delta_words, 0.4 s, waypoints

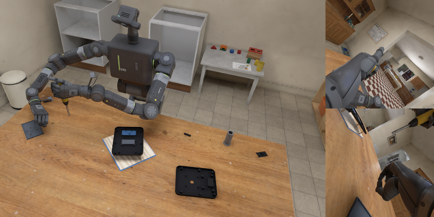R -621 1050 1011, 5 77 -64, 74 -46 -49, 0, tips 18 39 106, 19 51 108, 6 45 63, -10 43 56, -22 42 51. L -495 725 1025, -85 -10 52, 50 15 85, 0, tips 66 -95 79, 22 -46 80, 5 -41 78, -11 -41 76, -29 -48 75. Base. Camera 1126, 5 65 76, 100 -7 0

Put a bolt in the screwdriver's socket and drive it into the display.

R right 67 up 19 near 7 tipnear 17 ccw 20 tipleft 6t503520486i505481485m500500500r500500500l500500500 L right 1 up 3 tipaway 0t499499501i500501496m500500495r500499497l500500499 B500500500
